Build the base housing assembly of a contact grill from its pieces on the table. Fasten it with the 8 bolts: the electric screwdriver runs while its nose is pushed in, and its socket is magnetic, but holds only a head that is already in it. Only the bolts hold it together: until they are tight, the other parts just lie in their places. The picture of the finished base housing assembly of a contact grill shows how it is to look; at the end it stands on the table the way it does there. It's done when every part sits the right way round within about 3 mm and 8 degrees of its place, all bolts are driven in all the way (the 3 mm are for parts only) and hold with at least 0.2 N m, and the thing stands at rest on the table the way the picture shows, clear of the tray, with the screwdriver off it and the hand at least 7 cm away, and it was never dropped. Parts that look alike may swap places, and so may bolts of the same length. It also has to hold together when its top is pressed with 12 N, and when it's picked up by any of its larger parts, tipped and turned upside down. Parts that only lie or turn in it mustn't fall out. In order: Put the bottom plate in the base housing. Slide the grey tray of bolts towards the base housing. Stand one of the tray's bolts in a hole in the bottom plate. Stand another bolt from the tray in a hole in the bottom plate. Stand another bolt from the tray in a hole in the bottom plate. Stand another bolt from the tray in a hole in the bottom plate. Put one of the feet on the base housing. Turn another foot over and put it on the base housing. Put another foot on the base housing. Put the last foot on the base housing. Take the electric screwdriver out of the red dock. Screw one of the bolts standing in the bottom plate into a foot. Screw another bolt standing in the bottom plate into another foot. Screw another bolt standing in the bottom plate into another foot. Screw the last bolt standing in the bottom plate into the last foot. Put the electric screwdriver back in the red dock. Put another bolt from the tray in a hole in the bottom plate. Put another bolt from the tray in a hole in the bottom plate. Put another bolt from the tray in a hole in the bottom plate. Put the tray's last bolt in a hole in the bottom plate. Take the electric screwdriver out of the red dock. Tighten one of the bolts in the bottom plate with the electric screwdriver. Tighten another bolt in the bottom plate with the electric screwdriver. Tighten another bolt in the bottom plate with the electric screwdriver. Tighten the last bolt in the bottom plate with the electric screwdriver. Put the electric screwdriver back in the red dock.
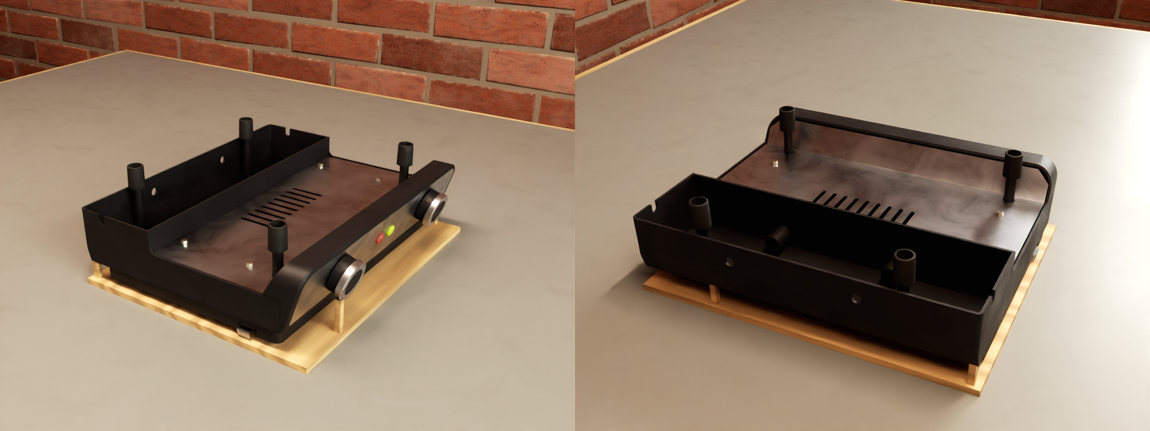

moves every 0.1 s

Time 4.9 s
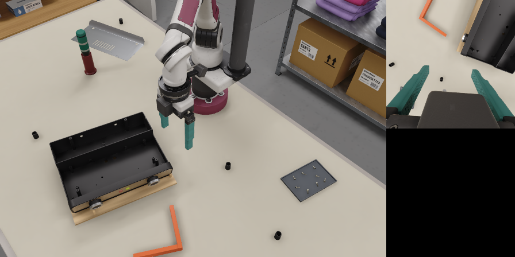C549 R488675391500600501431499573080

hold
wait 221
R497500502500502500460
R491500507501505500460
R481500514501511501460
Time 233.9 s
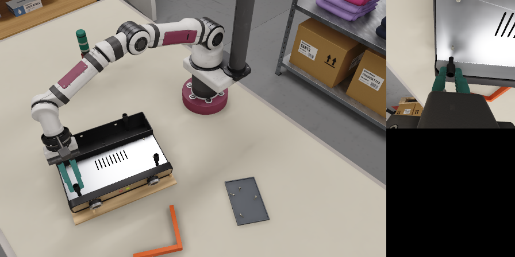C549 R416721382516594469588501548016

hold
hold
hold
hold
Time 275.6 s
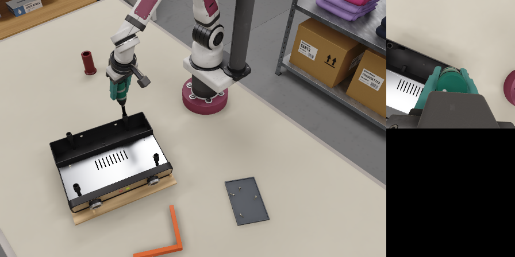C549 R440696450479595523569498572035

hold
hold
hold
hold
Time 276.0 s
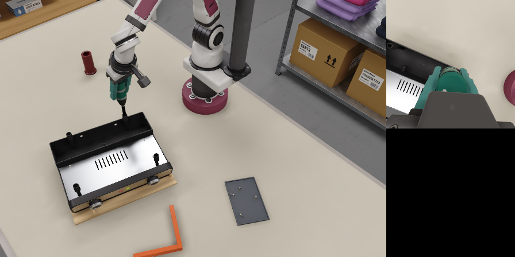C549 R440696450479595523569498572035

R500504500
hold
R501503500
hold
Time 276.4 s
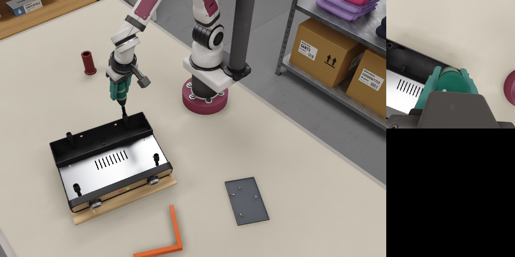C549 R440697450479595523569498572035

hold
hold
hold
hold
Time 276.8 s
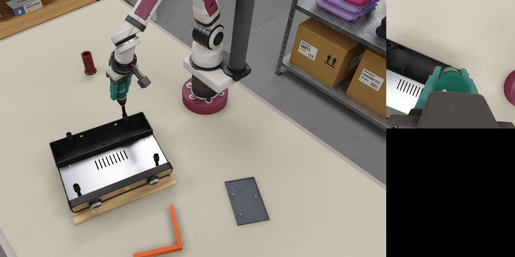C549 R440697450479595523569498572035

hold
hold
hold
hold
hold
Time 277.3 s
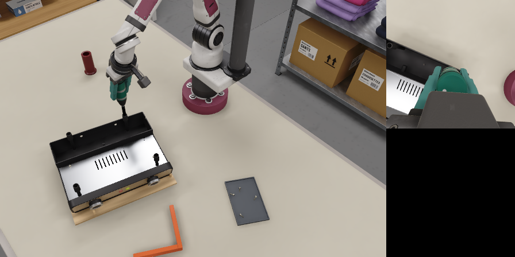C549 R440697450479595523569498572035

hold
hold
hold
hold
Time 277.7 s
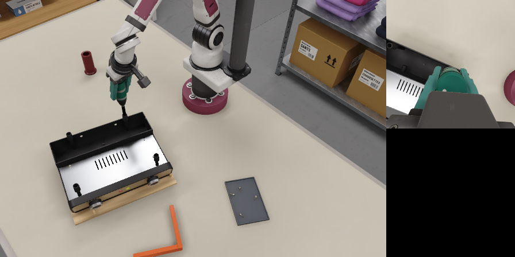C549 R440697450479595523569498572035

hold
hold
hold
hold
hold
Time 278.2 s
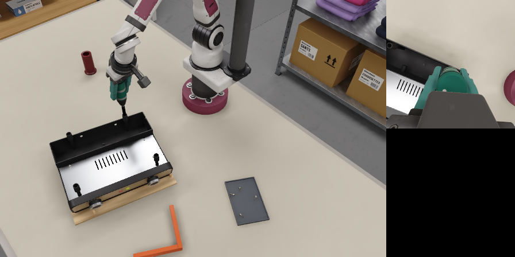C549 R440697450479595523569498572035

hold
hold
hold
hold
hold
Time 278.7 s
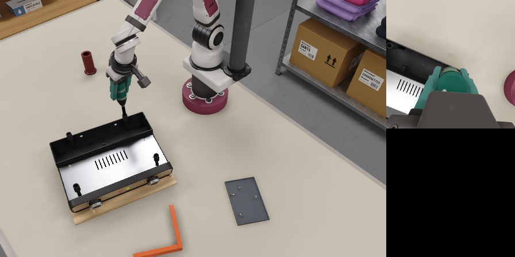C549 R440697450479595523569498572035

hold
hold
hold
hold
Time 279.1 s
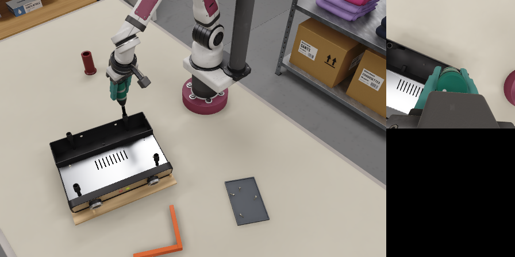C549 R440697450479595523569498572035

hold
hold
hold
hold
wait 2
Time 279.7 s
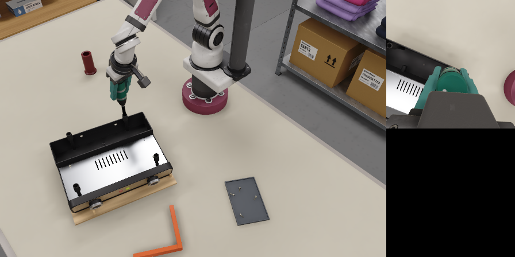C549 R440697450479595523569498572035

hold
hold
hold
hold
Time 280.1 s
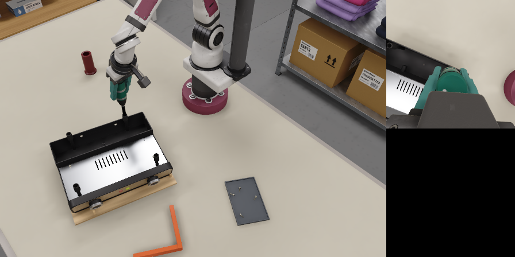C549 R440697450479595523569498572035

hold
hold
hold
hold
hold
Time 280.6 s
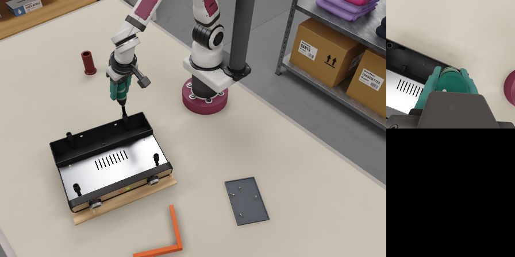C549 R440697450479595523569498572035

hold
hold
hold
hold
hold
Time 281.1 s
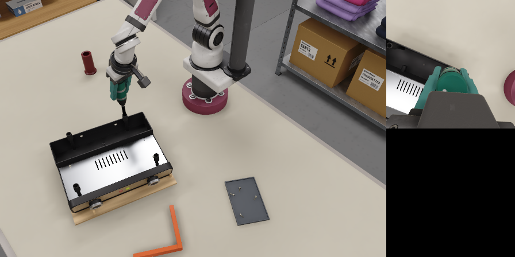C549 R440697450479595523569498572035

hold
hold
hold
hold
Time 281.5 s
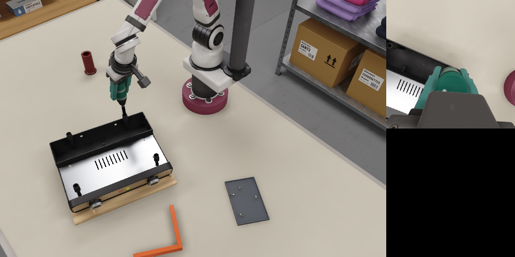C549 R440697450479595523569498572035

hold
R500500500
R500492500
R500482499
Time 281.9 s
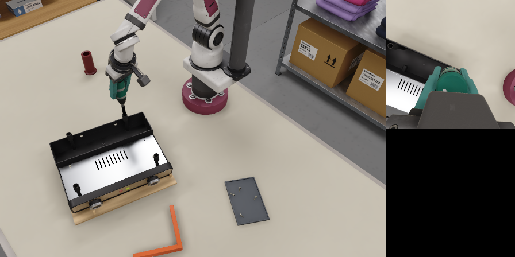C549 R440695450479595522569498572035

R500472499
R502469496499500499500
R509477486497500497500
R517489474495500495500
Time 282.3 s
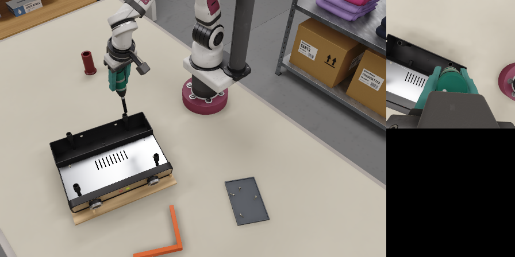C549 R443684446482596519569498572035

R523502465493500493500
R527512460492500491500
R529516458491500491500
R526516461491500492500
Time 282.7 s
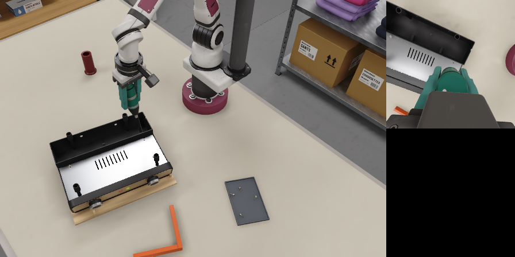C549 R453689430493599509569498572035

R520516470492500493500
R514516480495500495500
R508516489497500498500
R504514495
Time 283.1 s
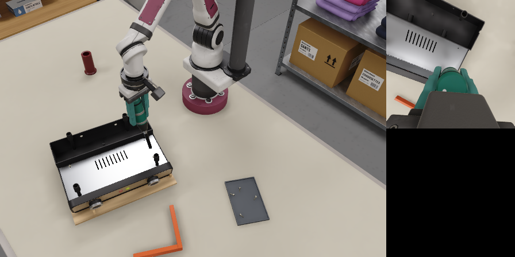C549 R458696423498600504569499573035

hold
R500502500
hold
hold
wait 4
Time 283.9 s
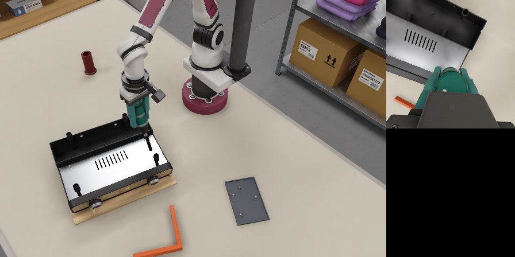C549 R458697423498600503569499573035

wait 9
R501504499
R502509498
R503511498
R503510499
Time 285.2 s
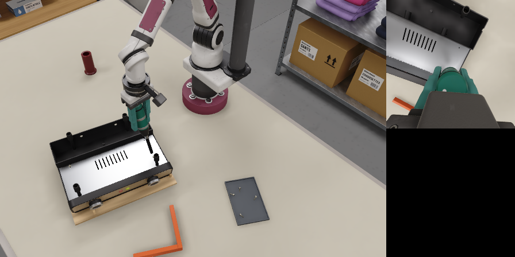C549 R459701422498600503569499573035

R502508499
R502506499
hold
R501500499
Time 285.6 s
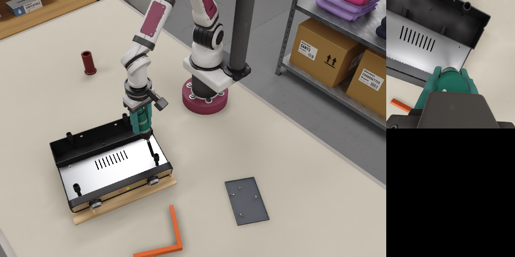C549 R459703422498600503569499573035

R501499498
hold
R504498496503497503500
R507497493506493508500
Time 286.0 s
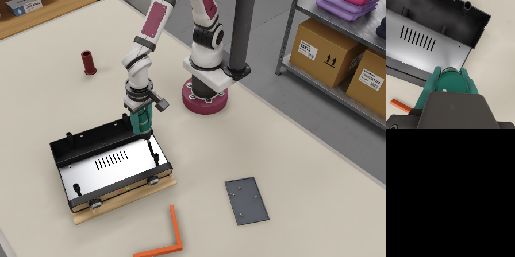C549 R460703421495600505568499573035

R509496491508489510500
R508497490508486510500
R507497490507485508500
R506498491506484507500
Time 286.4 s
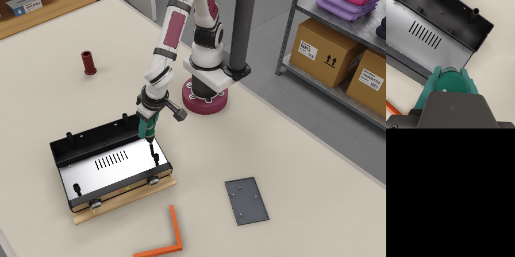C549 R464702417479597514554499584035

R504499494504482504500
R502499497501481501500
R500499499499482499500
R500500499499486499500
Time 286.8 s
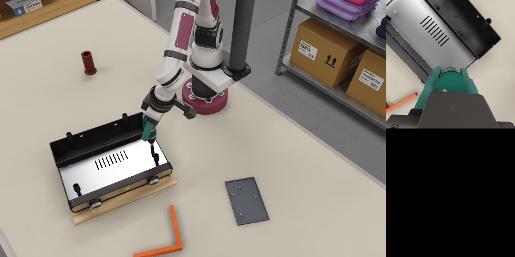C549 R465702415471595511530498595035

R501500500500498500500
R501500500500510500500
R501500501500518499500
R501500501500520499500
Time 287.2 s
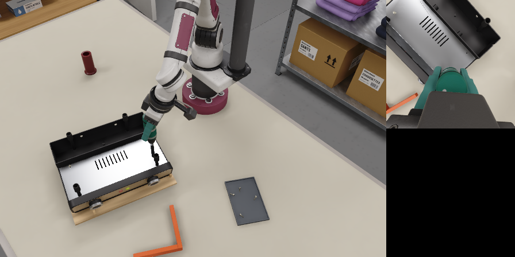C549 R465702415472595514538498592035

R501500501499519499500
R501499501499517499500
R501494501499511499500
R501488500
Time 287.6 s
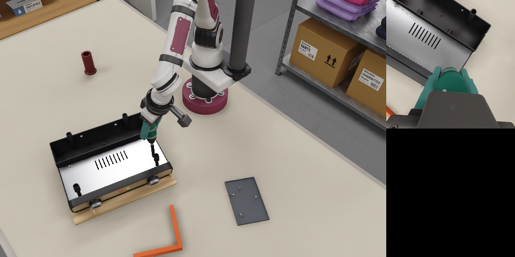C549 R465701416477595519558498581035

R500485500
R500486500
R500491500
R500496500
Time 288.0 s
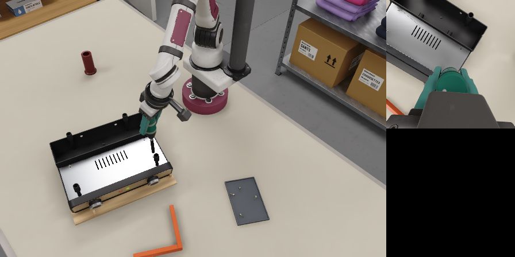C549 R465696416477595519558498581035

hold
hold
hold
R500499500501500501500
hold
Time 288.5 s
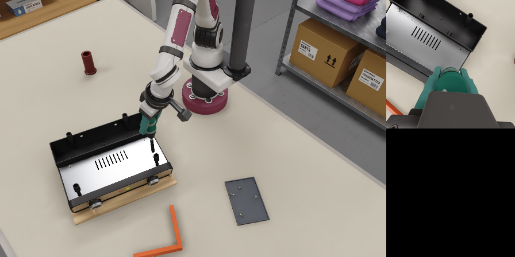C549 R465696416476595520559498581035

hold
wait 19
R497500500499500497500
R492501501499500493500
R487502502498500488500
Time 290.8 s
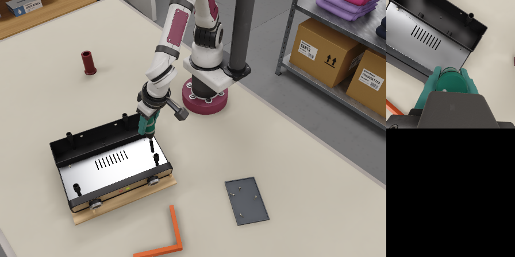C549 R463696416480596519558496581035

R482503502498500484500
R482503502498500485500
R486502502499500489500
R492501501499500494500
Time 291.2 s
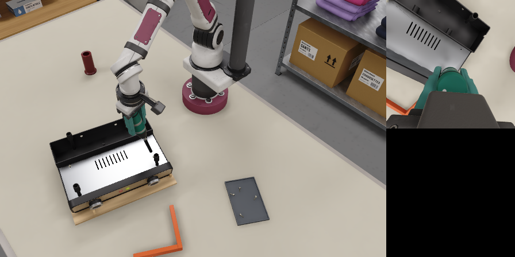C549 R456698417500599517557486581035

hold
hold
hold
hold
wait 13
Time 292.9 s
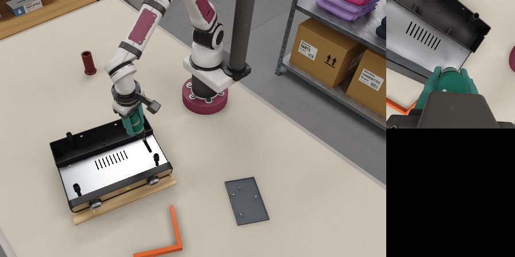C549 R456698417502599516556485581035

R501502500
R502507500
R502510500
R502509500
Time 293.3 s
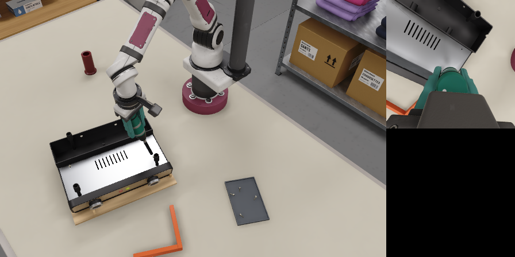C549 R456701417502599516556485581035

R502507500
R502505500
R501503499
R502500499
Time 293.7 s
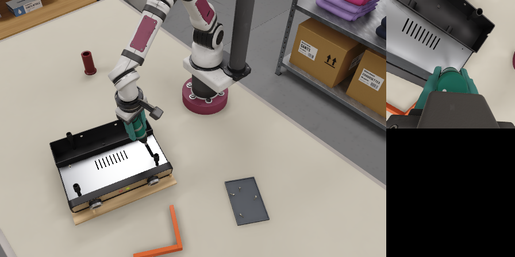C549 R457703417502599516556485581035

hold
R502499500
R504498499500498503500
R508497498500494508500
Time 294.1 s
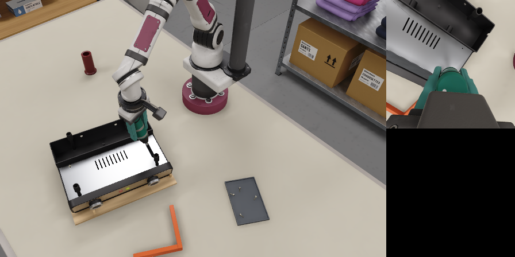C549 R458703417498599516555487582035

R511496498500490512500
R512497498499487513500
R511497498500485512500
R510497498501484510500
